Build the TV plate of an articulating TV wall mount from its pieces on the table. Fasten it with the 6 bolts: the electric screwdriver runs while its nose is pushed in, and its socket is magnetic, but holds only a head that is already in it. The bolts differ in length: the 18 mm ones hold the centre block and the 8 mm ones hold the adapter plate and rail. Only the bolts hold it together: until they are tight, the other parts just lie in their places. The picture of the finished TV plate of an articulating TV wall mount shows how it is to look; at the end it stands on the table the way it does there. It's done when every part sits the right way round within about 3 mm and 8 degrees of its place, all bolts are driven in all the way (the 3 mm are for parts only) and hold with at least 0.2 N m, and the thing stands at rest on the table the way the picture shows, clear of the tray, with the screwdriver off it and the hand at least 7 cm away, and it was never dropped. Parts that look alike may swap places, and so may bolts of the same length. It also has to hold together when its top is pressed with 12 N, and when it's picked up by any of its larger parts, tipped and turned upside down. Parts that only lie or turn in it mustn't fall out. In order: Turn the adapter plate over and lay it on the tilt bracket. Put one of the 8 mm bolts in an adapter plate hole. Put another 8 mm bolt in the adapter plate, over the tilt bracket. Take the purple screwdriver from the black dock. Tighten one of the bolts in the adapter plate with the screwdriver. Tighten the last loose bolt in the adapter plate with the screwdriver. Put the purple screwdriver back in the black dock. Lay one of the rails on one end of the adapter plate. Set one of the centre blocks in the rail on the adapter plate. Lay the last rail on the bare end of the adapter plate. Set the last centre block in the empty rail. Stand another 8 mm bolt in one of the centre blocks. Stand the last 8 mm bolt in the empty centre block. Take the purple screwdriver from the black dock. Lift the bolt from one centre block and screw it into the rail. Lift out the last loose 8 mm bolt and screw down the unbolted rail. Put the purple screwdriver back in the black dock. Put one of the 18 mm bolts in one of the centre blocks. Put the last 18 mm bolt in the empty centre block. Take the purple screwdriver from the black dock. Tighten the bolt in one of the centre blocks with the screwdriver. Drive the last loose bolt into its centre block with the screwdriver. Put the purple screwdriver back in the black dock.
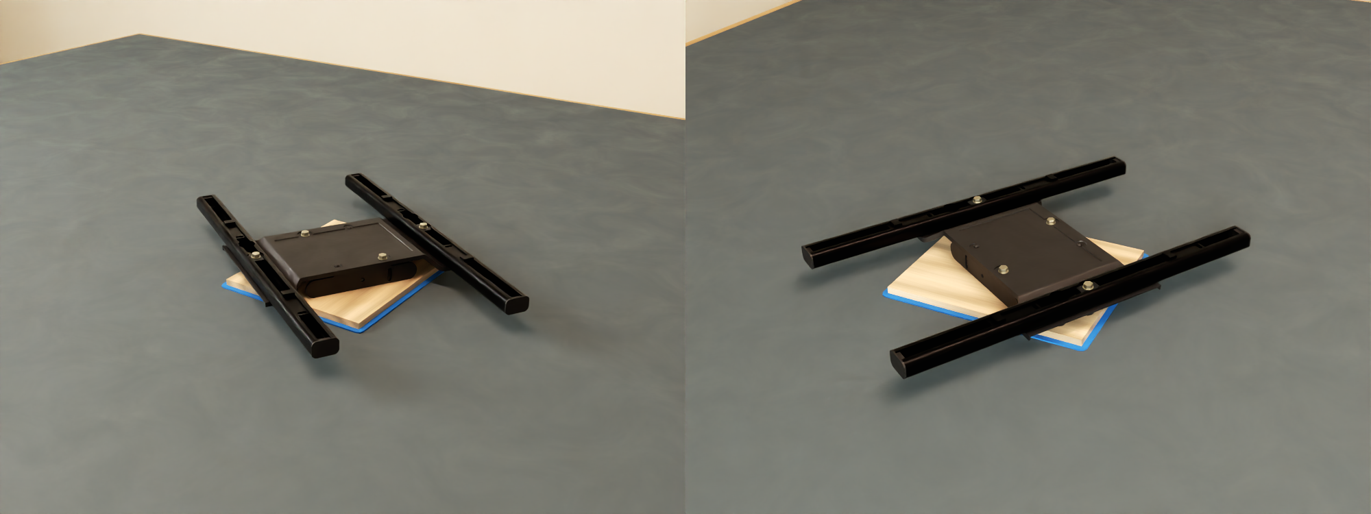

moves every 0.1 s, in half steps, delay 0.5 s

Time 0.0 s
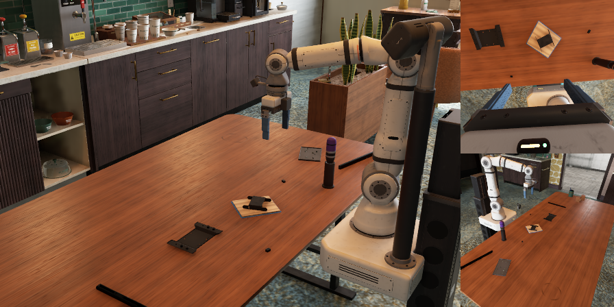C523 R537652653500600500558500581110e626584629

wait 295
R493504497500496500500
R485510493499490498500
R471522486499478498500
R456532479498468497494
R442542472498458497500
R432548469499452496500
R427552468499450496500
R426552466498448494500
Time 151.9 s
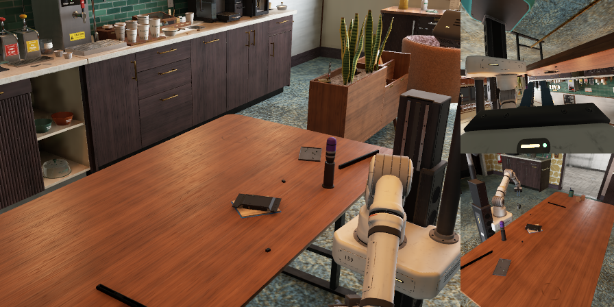C523 R566709512495540591400500495013e592632532

R514500493 B438548520
R508500497 B434547520
B432546520
R499500503 B434546520
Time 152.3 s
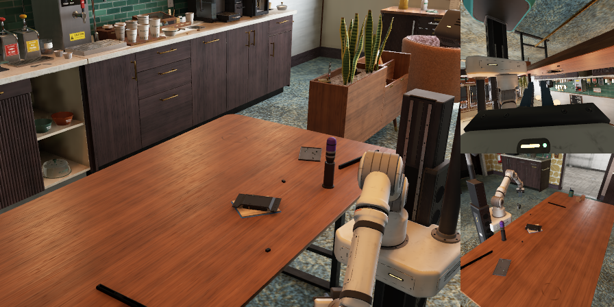C523 R566709521501540592400500501013e595632540

R498500504 B438545520
R495500503 B446544520
B456544520
R496500501 B468544520
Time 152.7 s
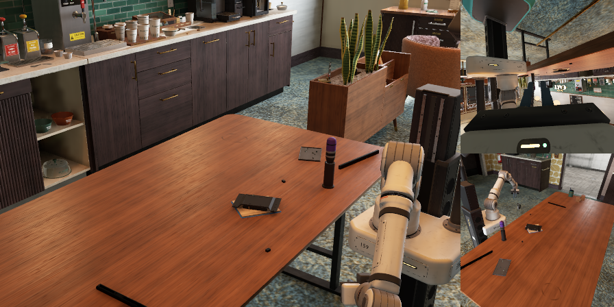C523 R582708534499540591400500499013e609632552

R496500501 B481544520
R496500501
hold
R495500503
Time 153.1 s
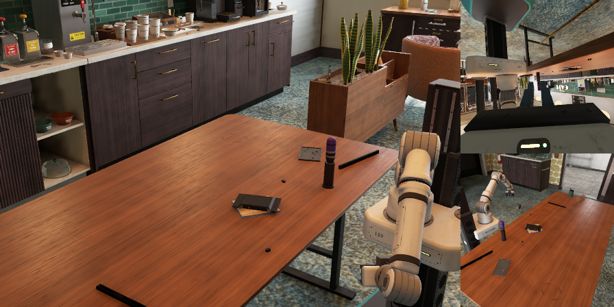C523 R598708552499540591400500499013e626632571

R487500509500502500500
R481500511500504500500
R482500510500506500500
R486500507
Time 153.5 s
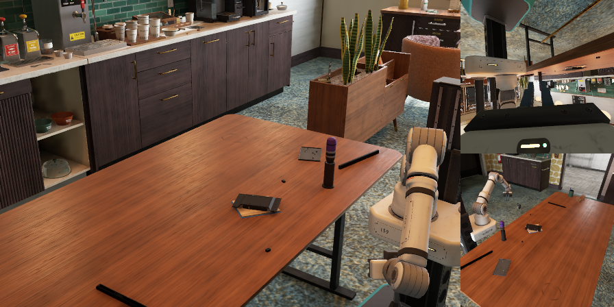C523 R603708555497540591400500497013e630631573

R492500506
hold
hold
B500500500
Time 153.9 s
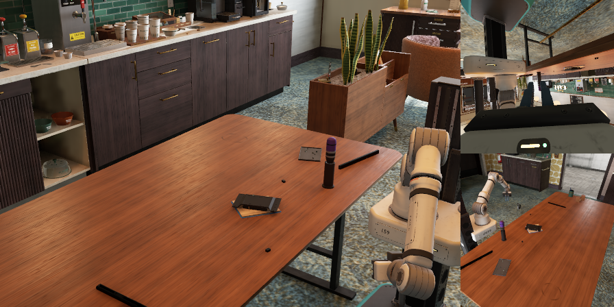C523 R602708555497540591400500497013e629631573

hold
hold
R510498498
R512498496500498500500
